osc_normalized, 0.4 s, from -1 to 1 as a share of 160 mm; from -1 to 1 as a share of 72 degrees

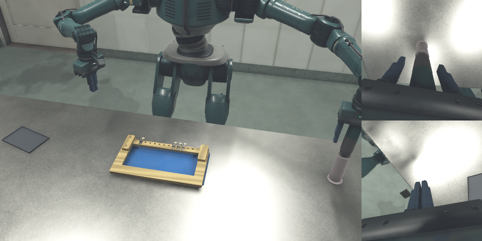R 380 -302 162, 0 0 -100, 94 -34 0, 3. L 500 582 169, 0 0 -100, -14 -99 0, 70. Base. Camera 1362 264 832, -77 -18 -61, -23 97 0

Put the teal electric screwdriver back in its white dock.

[0.000, 0.000, 0.000, 0.000, 0.000, 0.000, 0.88, -0.004, -0.003, 0.440, 0.000, 0.000, 0.000, -0.26, 0.000, 0.000, 0.000]
